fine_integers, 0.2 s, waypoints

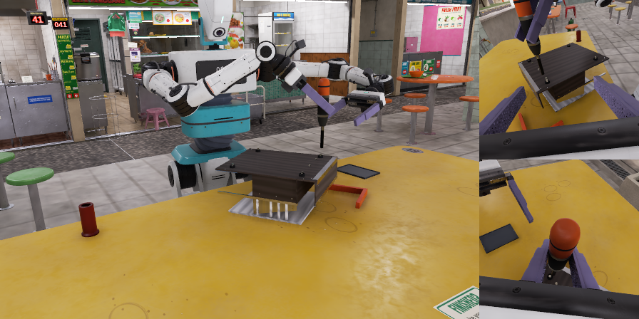R 579 181 299, 34 65 -68, 88 -47 0, 34. L 486 302 239, 20 -91 -36, -98 -21 0, 128. Base. Camera 1559 -531 500, -88 37 -29, 39 92 -4
57901,18147,29929,-21869,-13121,-9533,3403,48630,30157,23899,16627,-13360,11374,12800,0,0,0

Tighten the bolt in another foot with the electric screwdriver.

57510,18681,30081,-21863,-13153,-9491,0,48620,30151,23858,16628,-13360,11372,12800,20,1,0
